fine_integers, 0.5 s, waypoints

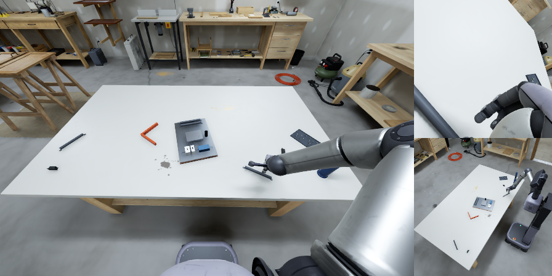R 455 -273 827, -4 2 -100, 90 -43 -5, 12, tips 13 22 105, 13 57 106, 5 37 62, -9 34 55. Base. Head 0 50. Camera 128 -2 1434, 65 0 -76, 0 -100 0
45517,-27319,82703,-26242,-16464,370,1217,1264,2209,10455,1263,5684,10570,510,3690,6221,-864,3409,5494,0,0,0,-11,8655

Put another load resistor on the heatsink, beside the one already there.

46140,-25872,77633,-26413,-16059,427,1193,1281,2233,10452,1257,5703,10569,508,3686,6227,-863,3387,5487,1,-3,0,-4,8655
